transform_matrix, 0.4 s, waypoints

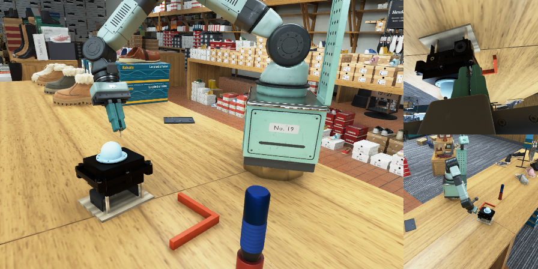R 437 189 155, -40 39 -83, -64 -77 -5, 6. Camera 81 870 389, 17 -93 -32, -98 -19 4
matrix: 0.658 -0.637 -0.402 0.437 -0.506 -0.769 0.391 0.189 -0.558 -0.054 -0.828 0.155; gripper: 0.006

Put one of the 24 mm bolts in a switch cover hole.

matrix: 0.615 -0.659 -0.433 0.424 -0.534 -0.752 0.386 0.208 -0.580 -0.007 -0.815 0.141; gripper: 0.007
